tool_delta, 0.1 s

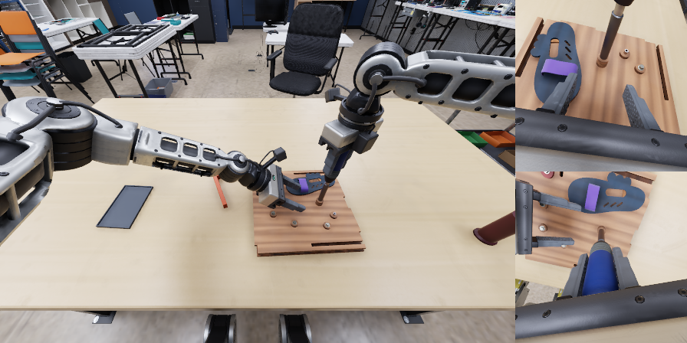R 181 305 303, -1 100 2, 86 0 50, 32. L 113 426 301, 82 57 0, 0 0 -100, 64. Base. Head 0 47. Camera 1243, 0 73 68, 100 0 0

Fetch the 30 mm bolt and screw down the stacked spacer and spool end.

R500500501500500500490 L500500500 B500500500
